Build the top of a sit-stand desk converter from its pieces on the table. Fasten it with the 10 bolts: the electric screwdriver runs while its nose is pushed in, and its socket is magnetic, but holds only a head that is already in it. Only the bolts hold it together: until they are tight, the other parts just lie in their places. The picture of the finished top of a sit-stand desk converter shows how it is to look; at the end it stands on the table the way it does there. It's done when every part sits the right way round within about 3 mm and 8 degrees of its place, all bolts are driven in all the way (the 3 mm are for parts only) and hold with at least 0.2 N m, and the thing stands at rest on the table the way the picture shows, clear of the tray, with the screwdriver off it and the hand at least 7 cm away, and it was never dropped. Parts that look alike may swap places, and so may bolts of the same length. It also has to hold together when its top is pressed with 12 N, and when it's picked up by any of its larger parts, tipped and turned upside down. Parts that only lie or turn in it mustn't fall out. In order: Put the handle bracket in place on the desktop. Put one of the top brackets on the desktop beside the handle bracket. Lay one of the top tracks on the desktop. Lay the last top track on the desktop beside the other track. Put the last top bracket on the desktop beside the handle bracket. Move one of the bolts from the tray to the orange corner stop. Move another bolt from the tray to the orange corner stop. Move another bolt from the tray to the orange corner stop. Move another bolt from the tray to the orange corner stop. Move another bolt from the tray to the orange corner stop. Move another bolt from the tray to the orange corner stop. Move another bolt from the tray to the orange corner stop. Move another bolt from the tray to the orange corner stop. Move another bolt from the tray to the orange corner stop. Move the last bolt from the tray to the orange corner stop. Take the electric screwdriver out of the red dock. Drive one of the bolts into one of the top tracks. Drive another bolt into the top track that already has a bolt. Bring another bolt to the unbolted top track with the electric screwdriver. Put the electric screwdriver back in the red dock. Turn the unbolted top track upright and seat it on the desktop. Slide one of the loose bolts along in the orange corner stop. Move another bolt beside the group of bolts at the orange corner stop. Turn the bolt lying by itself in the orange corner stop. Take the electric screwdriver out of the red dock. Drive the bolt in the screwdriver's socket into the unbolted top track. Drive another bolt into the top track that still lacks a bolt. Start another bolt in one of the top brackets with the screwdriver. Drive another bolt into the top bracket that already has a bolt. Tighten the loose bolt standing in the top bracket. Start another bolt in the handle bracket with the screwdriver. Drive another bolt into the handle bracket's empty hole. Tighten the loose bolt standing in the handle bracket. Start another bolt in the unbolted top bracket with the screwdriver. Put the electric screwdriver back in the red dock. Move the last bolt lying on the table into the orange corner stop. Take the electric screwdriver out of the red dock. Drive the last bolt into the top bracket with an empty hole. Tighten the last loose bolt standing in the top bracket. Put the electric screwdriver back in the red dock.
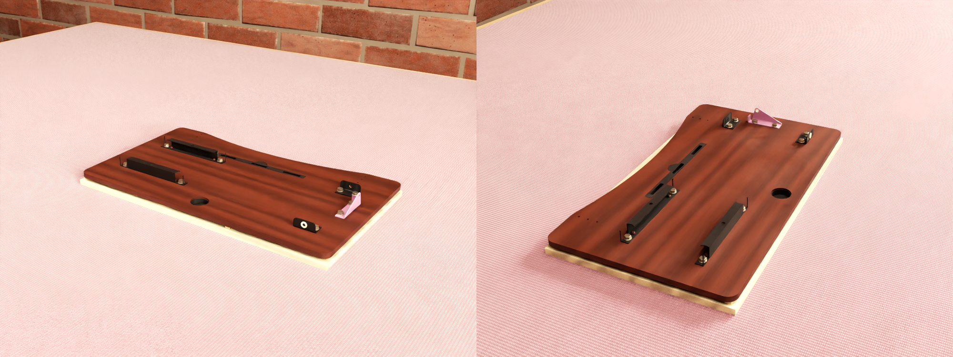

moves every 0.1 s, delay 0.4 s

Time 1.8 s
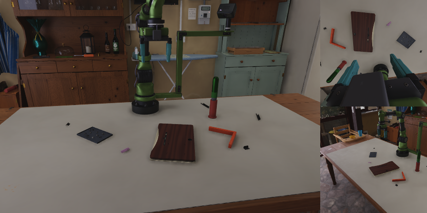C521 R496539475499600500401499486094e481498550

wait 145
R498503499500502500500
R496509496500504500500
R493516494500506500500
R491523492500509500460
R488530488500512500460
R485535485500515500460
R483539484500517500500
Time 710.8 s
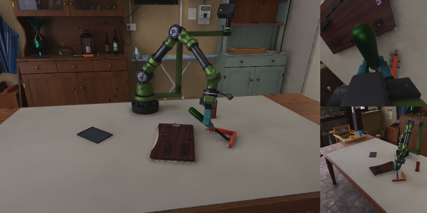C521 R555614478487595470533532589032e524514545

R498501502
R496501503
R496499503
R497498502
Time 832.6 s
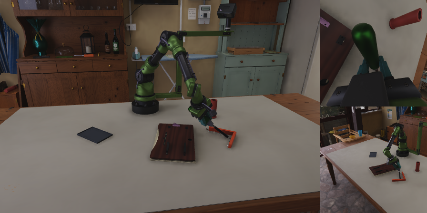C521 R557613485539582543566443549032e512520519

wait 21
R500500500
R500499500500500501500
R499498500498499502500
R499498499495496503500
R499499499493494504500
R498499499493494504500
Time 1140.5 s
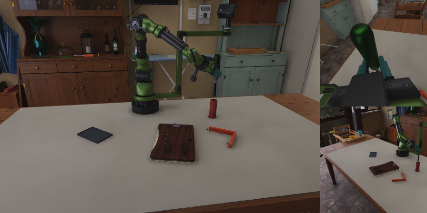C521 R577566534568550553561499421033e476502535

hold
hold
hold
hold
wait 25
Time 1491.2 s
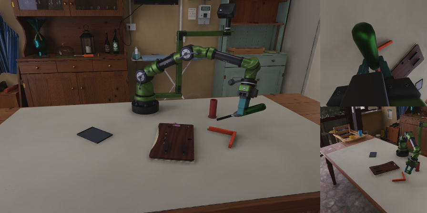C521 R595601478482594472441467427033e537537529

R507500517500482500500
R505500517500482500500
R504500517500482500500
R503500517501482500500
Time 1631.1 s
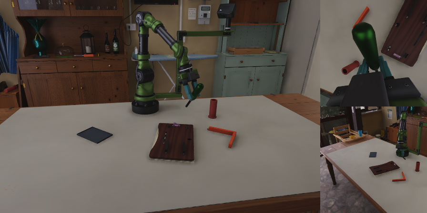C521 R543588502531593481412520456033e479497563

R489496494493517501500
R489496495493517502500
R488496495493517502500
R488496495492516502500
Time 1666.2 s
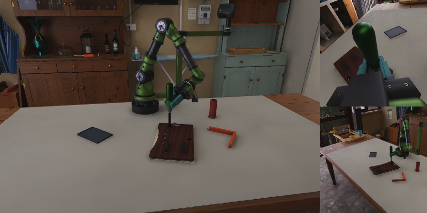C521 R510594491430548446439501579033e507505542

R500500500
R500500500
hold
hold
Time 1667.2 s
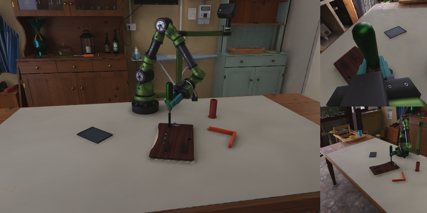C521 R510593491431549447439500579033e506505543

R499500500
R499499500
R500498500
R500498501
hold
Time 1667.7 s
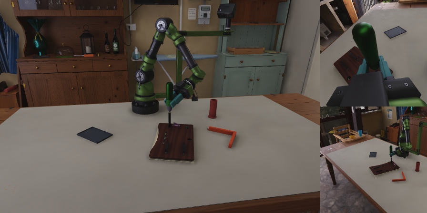C521 R510593491431549447439500579033e506505545

hold
hold
hold
hold
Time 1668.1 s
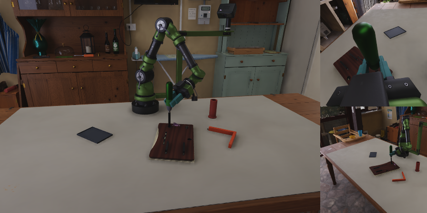C521 R510592491431549447439499579033e506504545

hold
hold
hold
R500500500
hold
R500501500
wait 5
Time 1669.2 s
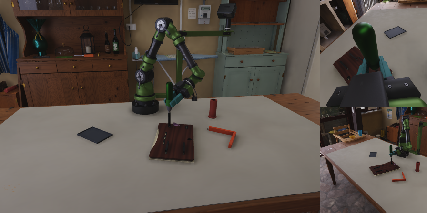C521 R510593491431549447439499579033e506504545

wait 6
R500501500
R500502500
R500504500
R500504500
R500504500
R500505500
hold
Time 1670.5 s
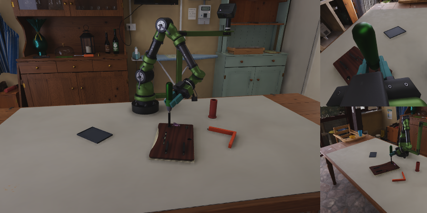C521 R510593491430549447439499579033e506504545

hold
hold
hold
R500501500
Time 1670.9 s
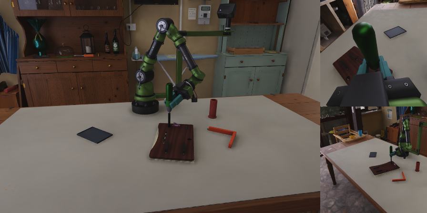C521 R510594491430548447439500579033e507505544

R500500500
R500499500
R500498501
hold
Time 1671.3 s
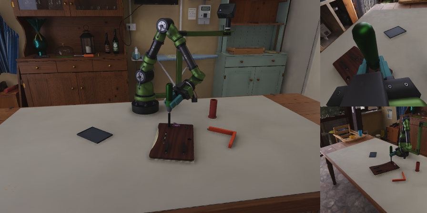C521 R510594491430548447439500579033e507505544

R500499500
hold
hold
hold
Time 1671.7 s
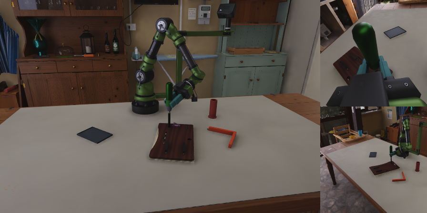C521 R510593491430548447439500579033e507505545

hold
hold
hold
hold
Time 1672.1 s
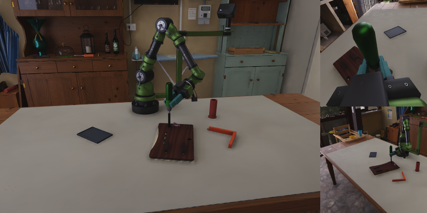C521 R510593491431549447439500579033e506505545

hold
hold
R501499500500500501500
R502500499502500502500
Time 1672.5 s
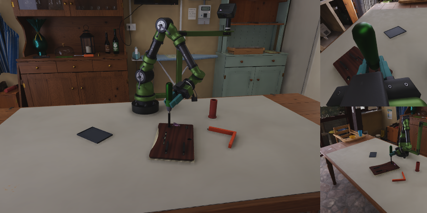C521 R510593491431549447439500579033e506505545

R503500496504500503500
R505501494506500505500
R507501492507500507500
R509502490509500509500
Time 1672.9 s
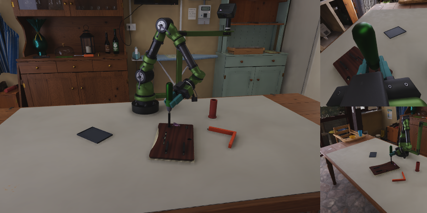C521 R510593491430548447439499579033e507505544

R510502489511500510500
R510503488511500510500
R510504488511500510500
R509504490509499509500
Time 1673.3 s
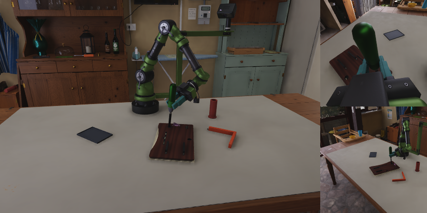C521 R513593488426547452440485579033e510507542

R508503492507499507500
R506501494505499505500
R504498495503499503500
R503495496
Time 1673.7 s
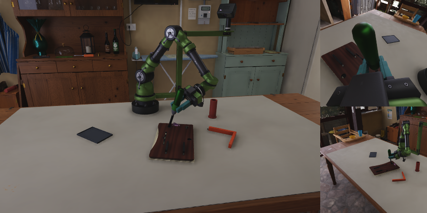C521 R517595483419543461445463575033e518514536

R503494497
R502496498
R501498499
hold
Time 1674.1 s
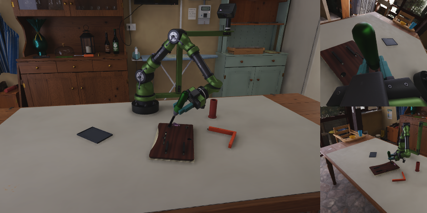C521 R519595480416540463447454571033e522518534

hold
Re507501509
hold
hold
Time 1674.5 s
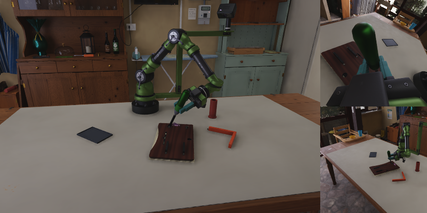C521 R520594479416540463446454571033e522517534

hold
hold
hold
hold
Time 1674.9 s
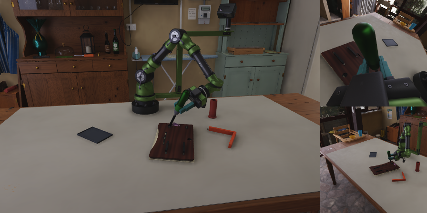C521 R520594479416540463446454571033e524518536

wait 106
R501496501500502499500
R502492503501504498500
R503490505502506496500
R504491507503509494500
R506492508504511492500
R507493508504513490500
R508494509503514489500
R509495510503514490500
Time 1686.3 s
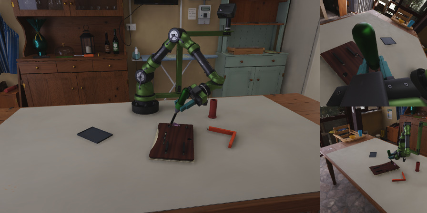C521 R520591481416544468449455573033e522516537

R509496511503514490500
R509497511503514489500
R510498511502515489500
R511498511501515490500
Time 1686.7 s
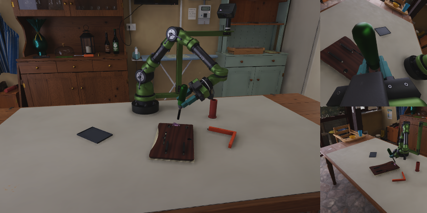C521 R523588484419557487457458580033e520515535

R511498511501514490500
R511499511500515490500
R511499512499515490500
R513499512499515490500
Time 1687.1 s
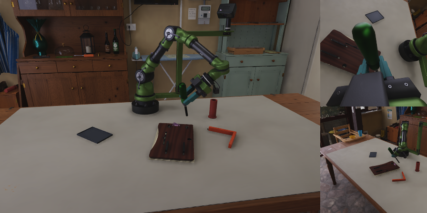C521 R528587489429570506469461586033e517514534

R513499512499515491500
R513499511498516491500
R514499511497516492500
R515499511497516493500
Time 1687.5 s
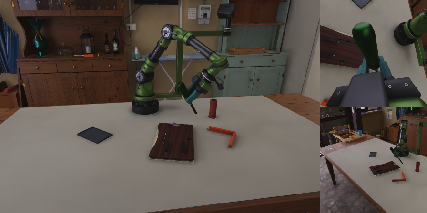C521 R533587494444580521483465592033e513512533

R516498512496516493500
R516497512496517494500
R516497513496517496500
R516497513496517498500
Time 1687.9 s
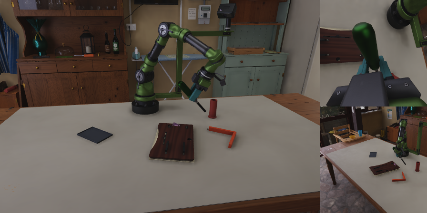C521 R539587499462588529502469595033e510510535

R516495513496517500500
R516494514496517501500
R516493514497517503500
R515491514498518505500
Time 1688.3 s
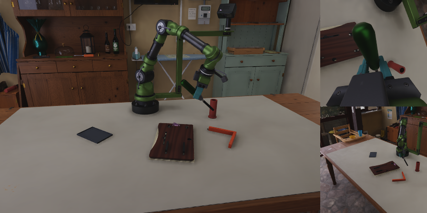C521 R546587504478592531524474594033e507507539

R514490515500517506500
R514490515501516507500
R514489514503515509500
R514487514505515510500
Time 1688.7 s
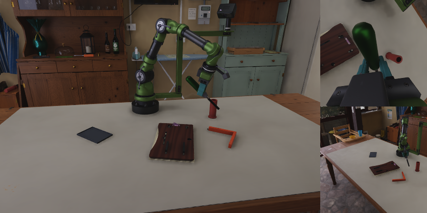C521 R553584510485594530548480586033e507505542

R513487514506514510500
R512488514507513509500
R511489513508513509500
R510489513509513509500
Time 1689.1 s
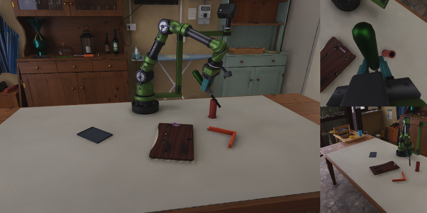C521 R560580517483592536570485570033e511507543

R510489513511512509500
R510490513512511509500
R510491513512511508500
R510491513512511507500
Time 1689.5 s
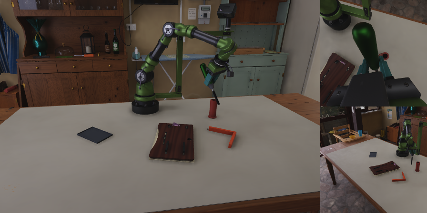C521 R565575523479585549585490553033e516511541

R510491511513511507500
R509493510513510506500
R508495509512508505500
R507496508510507504500
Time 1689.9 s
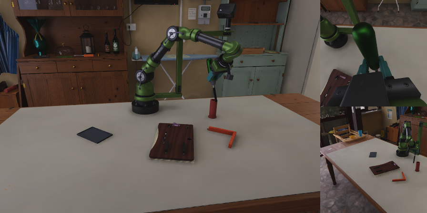C521 R570571529479572566593495535033e521515537

R506497505508505503500
R504499503505503502500
R502499502503502500500
hold
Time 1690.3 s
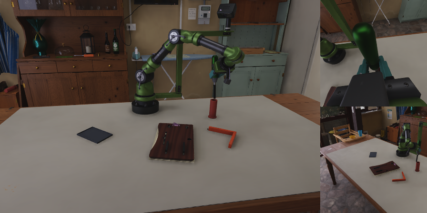C521 R574568533484556581598498520033e523518533

R499499500500500500500
hold
hold
hold
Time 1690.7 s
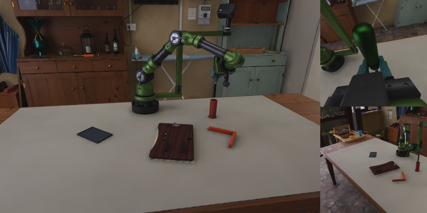C521 R576567535488549586599499514033e524520532

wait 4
R500502500
R500506500
R500512501
R500519501
R500526500
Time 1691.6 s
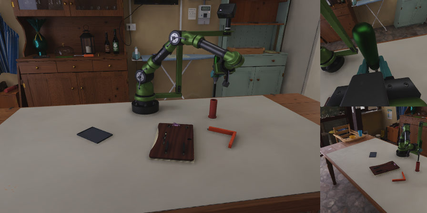C521 R575567535488549586599499514033e524519532

R500531500
R500533500
R500533500
R500530500
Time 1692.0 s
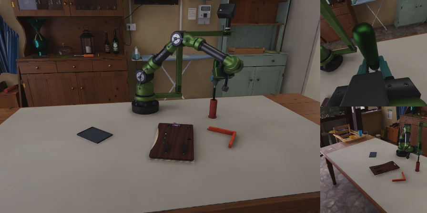C521 R575574535488549586599500514033e526521533

R500523500
R500517499
R500511499
R500507500
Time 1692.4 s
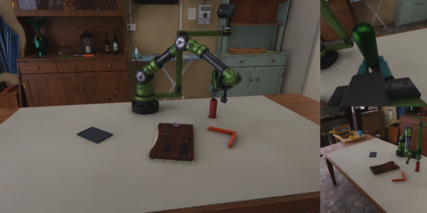C521 R575589535488549586599500514033e531526534

hold
R499502501500500501527
hold
hold
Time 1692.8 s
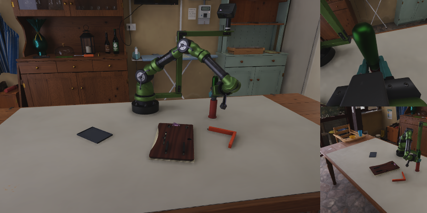C521 R575596535488549586599499514033e534530533

R499500501500499500500
hold
hold
R500500500
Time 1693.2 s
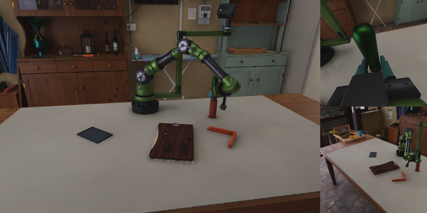C521 R575597535488549586599500514045e534530533

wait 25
R500499498
R501497493
R503494485
R504488477
R504485472499500500500
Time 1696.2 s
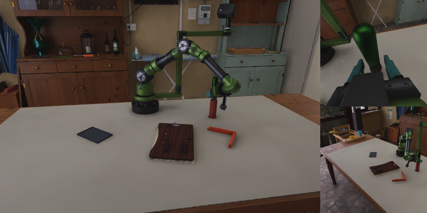C521 R575596535488549586599499514060e534530533

R504485471497498499500
R502489475494494499500
R498497483490491498500
R495503490488489497500
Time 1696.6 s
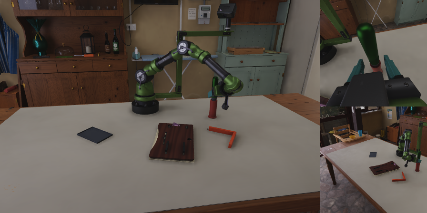C521 R576593529488549586599500514060e533532529

R494505493488487496500
R494504492488487496500
R495504492488487495500
R495505492489486495460
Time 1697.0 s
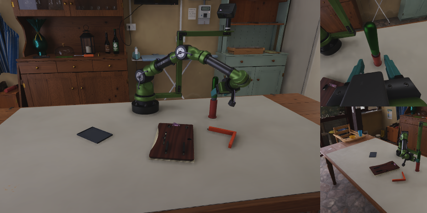C521 R577589518482557580597499522060e531535522

R495505492490486494460
R496505491490486494460
R496505491490486494500
R496505491491486493467
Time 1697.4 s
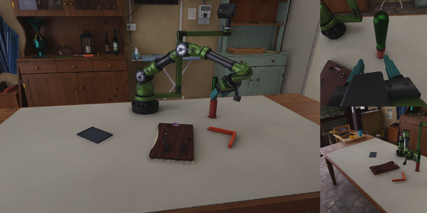C521 R574591515472572563591500541060e532532526

R496505491492486493500
R497505491492485493500
R497505491493485492500
R497505492494485492500
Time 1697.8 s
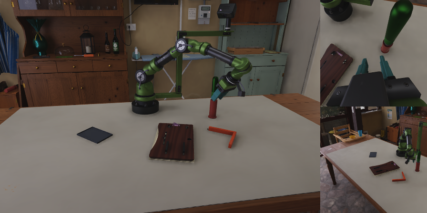C521 R572593511467583545580500560030e531528531

R497505492494485493500
R497505492495484493500
R497506492496484493500
R497506491497484493500
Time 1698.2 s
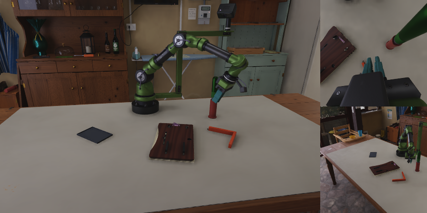C521 R571595507468591527564500576011e528522535

R497506491497483493500
R497506491498483493500
R496506491498484493500
R496506492499483494500
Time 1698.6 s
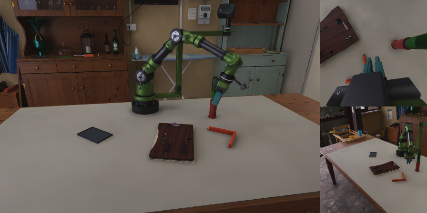C521 R569598503474596513544500590011e524517538

R497506493499483495500
R497506492500483495500
R497506493500483495500
R497507492500483496500
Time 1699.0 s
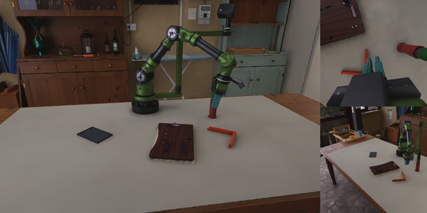C521 R568601499482598504520500598011e520514539

R497507492501482496500
R496507493501482496500
R496507493501482497500
R496507493501482498500
